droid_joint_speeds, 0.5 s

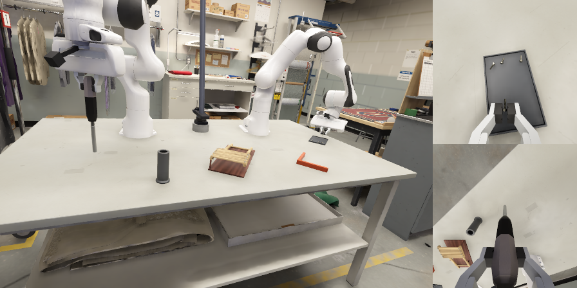R joints -23 0 7 122 0 58 -159, 577 -508 308, 0 0 -100, -61 -79 0, 27. L joints -49 31 -27 128 46 70 6, 227 736 48, 37 -59 -71, -87 -49 -4, 6. Camera 1293 -425 406, -87 36 -33, 35 93 10

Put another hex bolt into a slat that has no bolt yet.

[0.00, 0.00, 0.00, 0.00, 0.00, 0.00, 0.00, 1.00, 0.21, -0.10, 0.26, -0.03, -0.10, -0.12, -0.52, 0.95]
